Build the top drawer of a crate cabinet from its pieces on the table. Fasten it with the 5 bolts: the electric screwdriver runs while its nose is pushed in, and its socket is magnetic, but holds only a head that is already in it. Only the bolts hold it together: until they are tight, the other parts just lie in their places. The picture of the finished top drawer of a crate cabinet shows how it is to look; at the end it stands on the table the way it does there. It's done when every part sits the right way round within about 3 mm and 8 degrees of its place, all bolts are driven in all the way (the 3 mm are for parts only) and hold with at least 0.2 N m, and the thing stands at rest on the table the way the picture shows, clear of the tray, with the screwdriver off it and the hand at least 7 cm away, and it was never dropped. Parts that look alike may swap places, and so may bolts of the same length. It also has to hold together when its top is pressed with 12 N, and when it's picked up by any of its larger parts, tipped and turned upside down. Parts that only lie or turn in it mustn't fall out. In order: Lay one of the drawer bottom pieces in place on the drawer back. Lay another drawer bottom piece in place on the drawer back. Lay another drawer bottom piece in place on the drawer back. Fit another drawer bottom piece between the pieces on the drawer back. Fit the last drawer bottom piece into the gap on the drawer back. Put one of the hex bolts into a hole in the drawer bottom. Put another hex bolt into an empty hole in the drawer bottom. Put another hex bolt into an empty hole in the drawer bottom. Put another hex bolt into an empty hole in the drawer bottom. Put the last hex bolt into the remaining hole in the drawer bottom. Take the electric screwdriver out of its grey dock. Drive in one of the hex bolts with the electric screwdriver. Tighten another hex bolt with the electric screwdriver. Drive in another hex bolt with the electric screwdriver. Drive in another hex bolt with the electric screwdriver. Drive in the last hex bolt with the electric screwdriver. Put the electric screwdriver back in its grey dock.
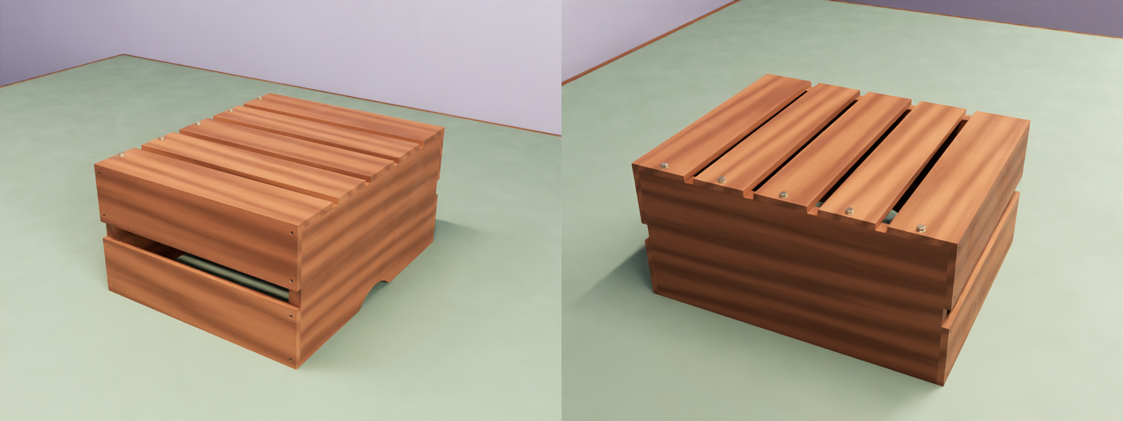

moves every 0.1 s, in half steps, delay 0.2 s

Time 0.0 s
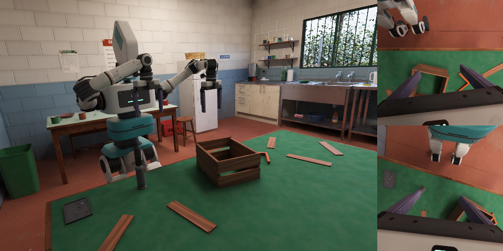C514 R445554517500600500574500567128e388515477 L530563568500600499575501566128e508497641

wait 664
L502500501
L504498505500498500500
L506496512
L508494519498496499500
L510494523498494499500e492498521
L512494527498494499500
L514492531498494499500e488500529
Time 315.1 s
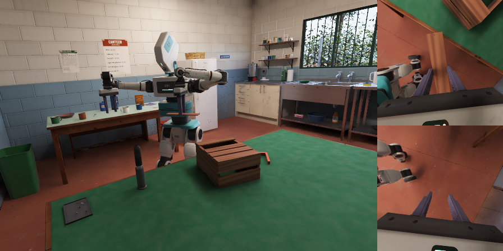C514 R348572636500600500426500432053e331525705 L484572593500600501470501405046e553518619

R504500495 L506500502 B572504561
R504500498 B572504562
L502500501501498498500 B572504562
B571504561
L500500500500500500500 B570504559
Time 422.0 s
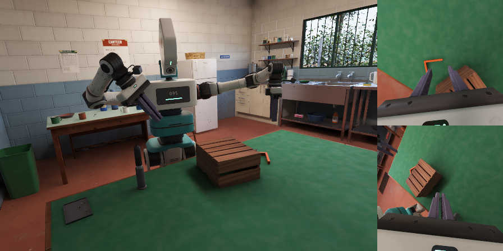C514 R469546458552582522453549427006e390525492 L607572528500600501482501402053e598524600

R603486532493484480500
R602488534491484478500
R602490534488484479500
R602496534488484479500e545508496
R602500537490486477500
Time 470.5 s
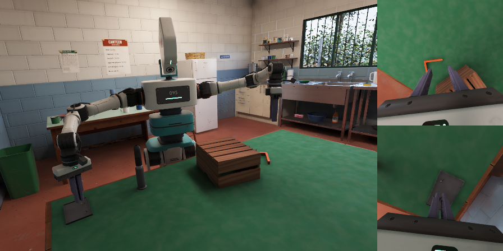C514 R378623443497600504437502423006e356545509 L607572529500600501482501402053e598524600

R558412536512482487500
R564418541512482487500
R570424543512482487500
R575432546511482486500
R578438549511482486500
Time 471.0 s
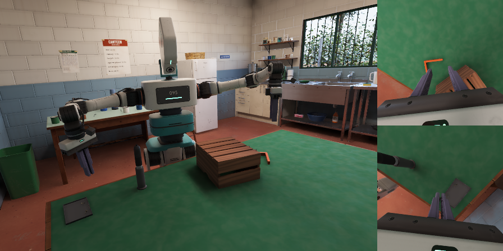C514 R392598452506599514451516414006e356539509 L607571529500600501482501402053e598524600

R582442551512482484500e515484486
R584448551512482484500 Le500502500
R586452552510482483500e518492486
R588456553508482483500
R589456554508484483500
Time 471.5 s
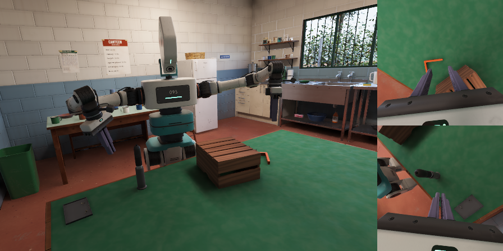C514 R413581465516595525469529409006e360535506 L607571529500600501482501402053e599523600

R589462554509484482500
R592464554509482482500
R592468554509482482500
R594470555507484480500e534496481
R594470555507486480500 Le500506497
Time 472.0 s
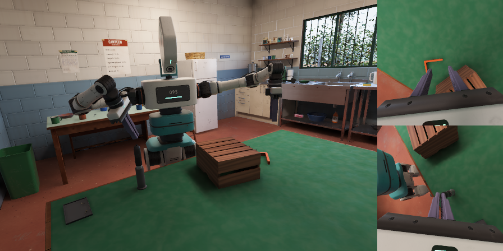C514 R437569480525590535490539408006e367534501 L607572529500600501482501402053e599523600

R594470555506484479500e540500480
R594474555506484479500
R595476556506486479500
R595482556506486479500
R595484556504486478500
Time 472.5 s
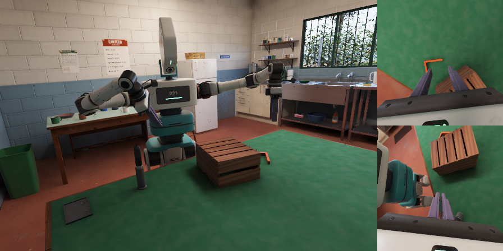C514 R463561495534582545512544411006e378534495 L607571528500600501482501402053e598524600

R595486556504486478500
R596490555505486476500
R596492555504486475500
R598496556504488475500e560516493
R599498554504488475500 Le500500500
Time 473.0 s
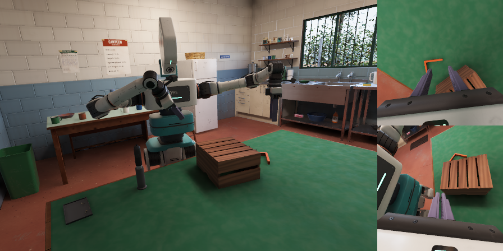C514 R489557511542573554532544416006e394538490 L607571529500600501482501402053e598524600

R598502553502488474500
R596508552502490474500e566528502
R595508553502490474500
R595516553500490473500
R594524551502490471500
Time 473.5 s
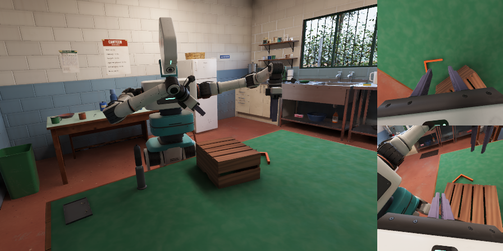C514 R516557526550560562552536423006e412544489 L607572528500600501482501402053e598524600

R592532547500490470500
R588540546500492470500
R582552544500492470500
R574564538500492470500
R564576531500494470500
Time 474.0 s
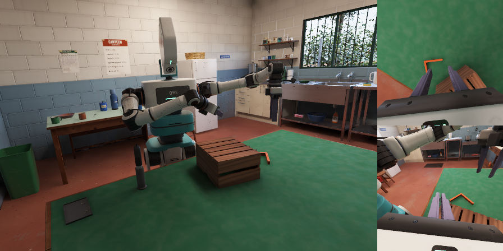C514 R541564540557545568568521429006e431556495 L607572528500600501482501402053e598524600

R549588524499496472500
R531596516498496476500
R514590508498498483500
R505566504
R500538500
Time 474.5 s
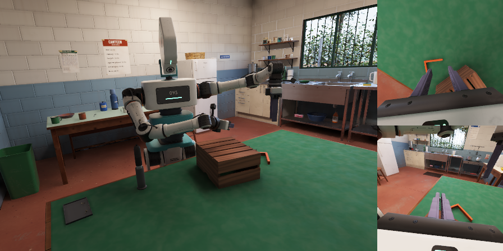C514 R557585549562529573575502434006e441575507 L607572529500600501482501402053e598524600

R500516500
hold
hold
hold
hold
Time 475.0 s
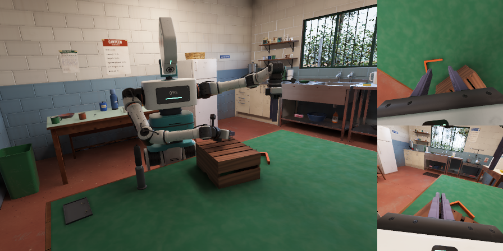C514 R557595549563528572575499434006e440580511 L607572528500600501482501402053e598524600

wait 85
R500502500
R501504498
R501506498
R500506500
hold
R500504500
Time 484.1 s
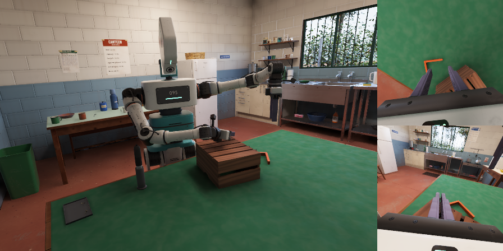C514 R557595549563528572575499434006e441580511 L607572529500600501482501402053e598524600

R500504500
hold
R500502500
R500504500
R500504500
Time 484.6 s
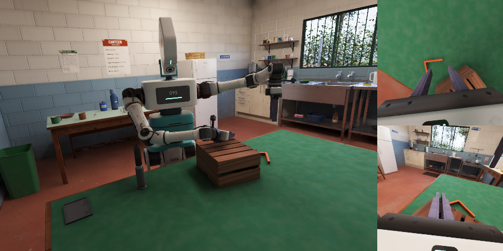C514 R557596549563528572575500434006e441580511 L607572529500600501482501402053e598524600

R500504500
R500506500
hold
hold
hold
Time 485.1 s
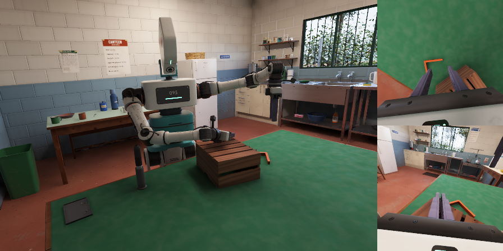C514 R557597549563527572575499434006e440581512 L607571529500600501482501402053e598524600

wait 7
R502506501
hold
R502504504
R499504504
R498500503
R494500501
R496500499
R497500498
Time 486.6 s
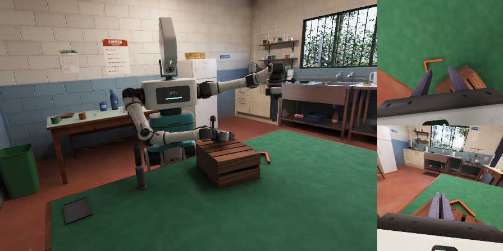C514 R557597549564528572575499434006e440581512 L607572528499600501482501402053e599524600

R498500496
R501500496
R502500497
R504500498
R504500501
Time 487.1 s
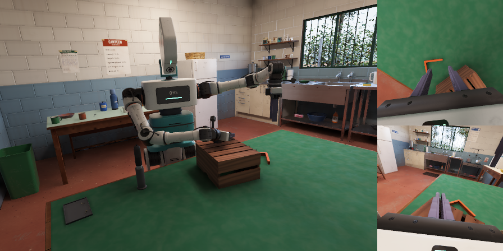C514 R557597549563527572575499434006e441581512 L607571529500600501482501402053e598524600

R502500501
R500500503
R499500502
R498500499
R498502499
